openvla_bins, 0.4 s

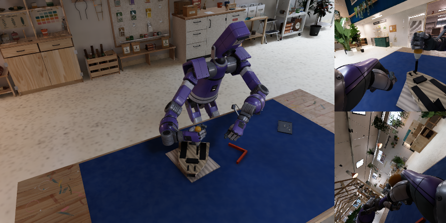R 215 88 1327, 81 -44 39, 56 36 -75, 0, tips 36 63 103, 20 35 71, 5 34 70, -9 31 65. L 349 165 1397, -49 75 44, 22 -38 90, 0, tips 35 -65 102, 21 -42 64, 5 -40 64, -10 -38 58. Base. Camera 1104, -5 -84 -54

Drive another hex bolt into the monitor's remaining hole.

137 139 140 128 127 129 0 128 128 128 128 128 128 128 128 128 127 128 127 128 128 128 128 128 128 0 128 128 128 128 128 128 128 128 128 128 128 128 128 128 128
